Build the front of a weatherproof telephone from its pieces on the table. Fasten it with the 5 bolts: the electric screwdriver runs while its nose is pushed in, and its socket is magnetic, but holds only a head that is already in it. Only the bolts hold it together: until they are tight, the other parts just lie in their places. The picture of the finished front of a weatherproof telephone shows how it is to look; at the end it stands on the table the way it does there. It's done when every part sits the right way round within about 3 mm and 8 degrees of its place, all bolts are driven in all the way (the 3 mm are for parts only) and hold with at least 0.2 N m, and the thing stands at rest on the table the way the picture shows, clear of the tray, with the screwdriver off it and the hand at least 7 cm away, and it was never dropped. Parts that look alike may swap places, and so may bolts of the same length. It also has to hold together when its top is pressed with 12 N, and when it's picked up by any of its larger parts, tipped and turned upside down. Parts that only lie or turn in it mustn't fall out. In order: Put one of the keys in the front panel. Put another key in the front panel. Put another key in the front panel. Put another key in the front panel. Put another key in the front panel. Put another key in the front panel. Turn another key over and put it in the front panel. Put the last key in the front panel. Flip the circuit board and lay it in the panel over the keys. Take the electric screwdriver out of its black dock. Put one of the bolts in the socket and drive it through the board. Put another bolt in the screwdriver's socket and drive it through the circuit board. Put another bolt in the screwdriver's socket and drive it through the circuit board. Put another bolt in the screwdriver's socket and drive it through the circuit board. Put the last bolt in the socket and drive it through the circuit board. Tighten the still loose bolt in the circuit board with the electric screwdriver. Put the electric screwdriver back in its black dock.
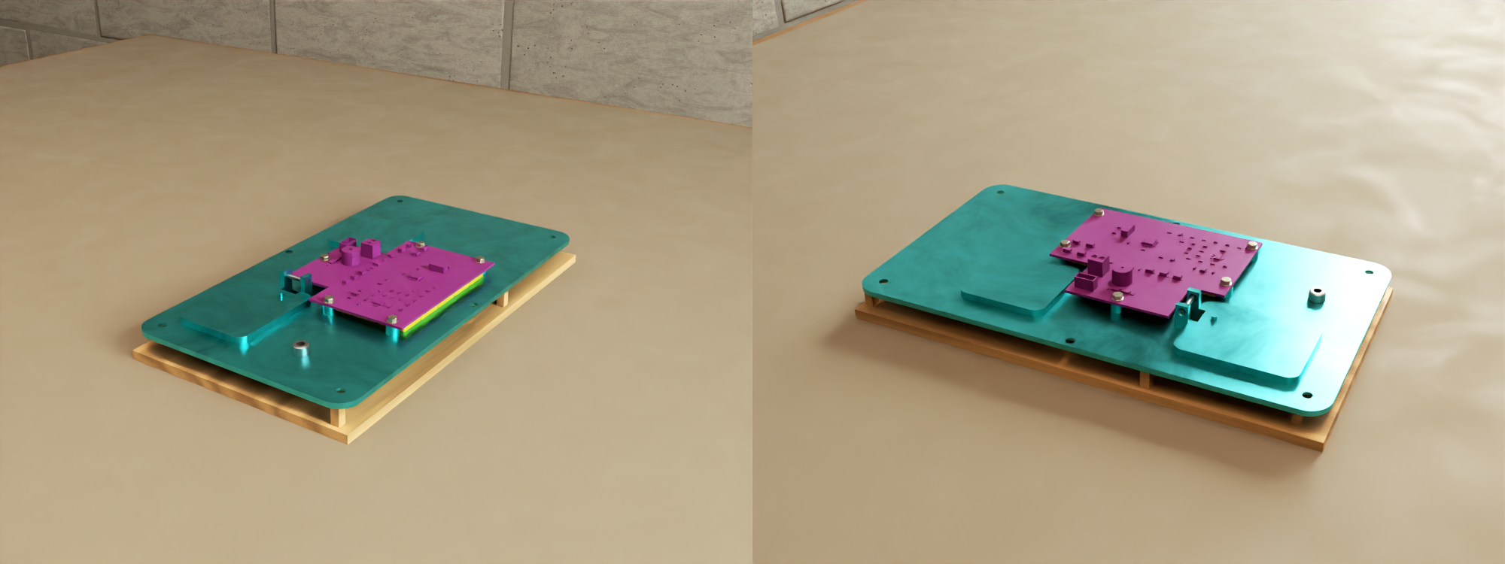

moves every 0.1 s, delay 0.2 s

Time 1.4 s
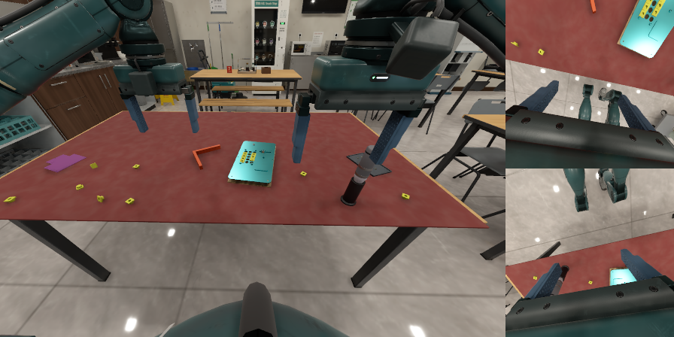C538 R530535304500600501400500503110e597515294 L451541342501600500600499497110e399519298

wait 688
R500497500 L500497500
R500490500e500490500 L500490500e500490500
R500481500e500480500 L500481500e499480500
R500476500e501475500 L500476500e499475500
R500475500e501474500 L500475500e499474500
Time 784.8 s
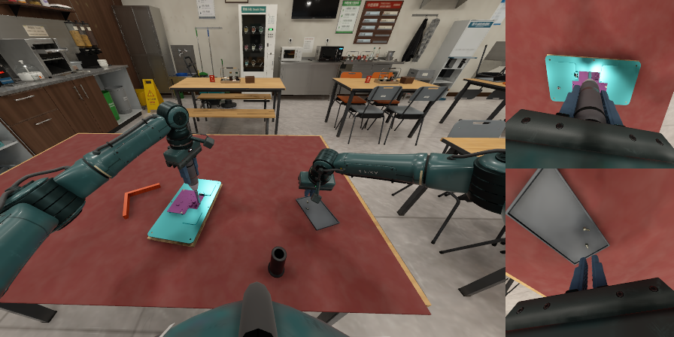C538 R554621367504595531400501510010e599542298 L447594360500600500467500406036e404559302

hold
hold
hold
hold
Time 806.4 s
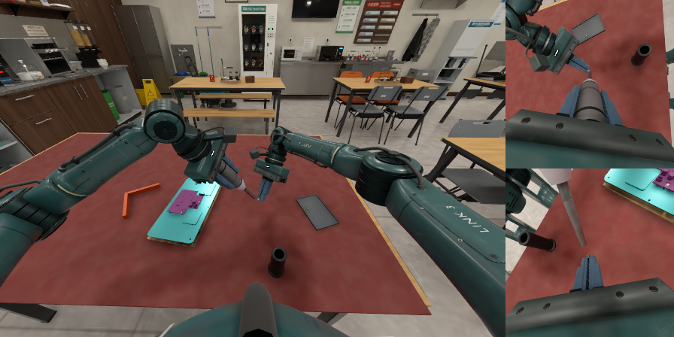C538 R505607348468582452432516572002e561550310 L486574336546585525477539411036e398561297

hold
hold
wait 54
R499499498
R498498497
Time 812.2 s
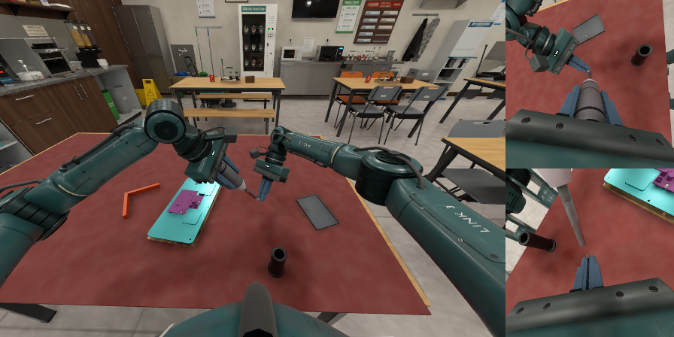C538 R505607348468582452432516572002e561550310 L486574337546585525477539411036e399561297

R497495496499500501500
R496494496
R496494496
R497495497
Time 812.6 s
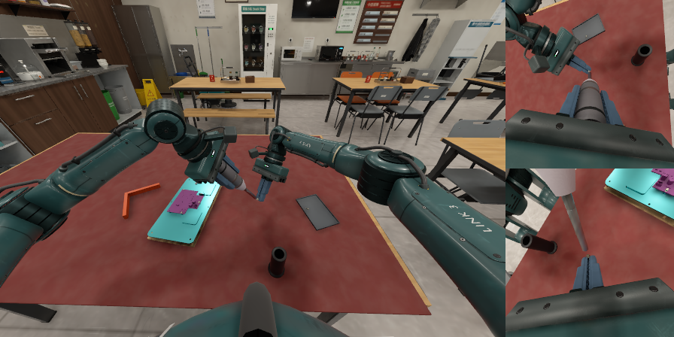C538 R504606346468581451432516572002e561549310 L486574337546585525477539411036e399561297

R498495498
R498496499499500501500
R498497499498501503500
R498499499497501504500
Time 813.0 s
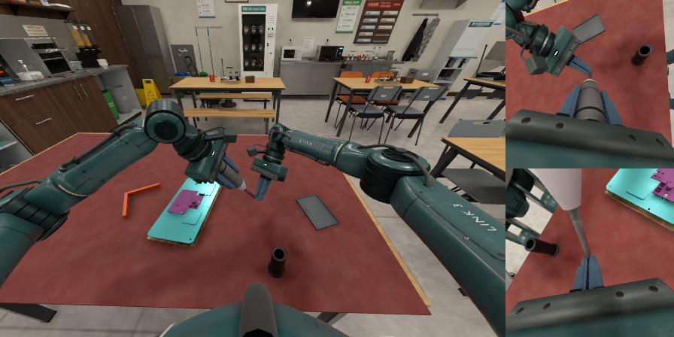C538 R503603345468581451432516572002e562548310 L486574337546585525477539411036e399561297

R499499498495501505500
R499499498493501506500 L500499500500499499500
R499499498494501506500 L500500500496492497500
R498499499496501505500 L500500501492484495500
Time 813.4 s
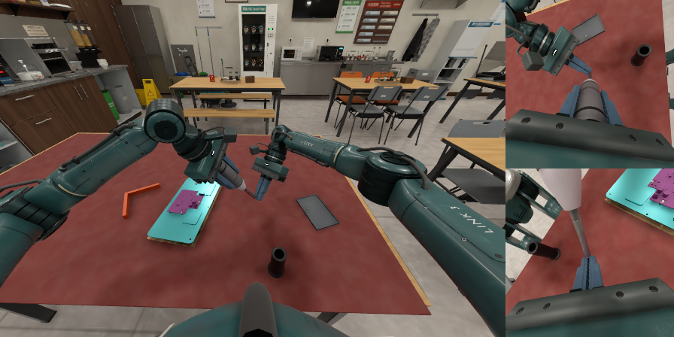C538 R502603345460574446432516572002e561551310 L486574336547585524477538411036e398561297

L501500501487475492500
R499499499 L501500501483467490500
L501500500480462489500
L501500500479460488500
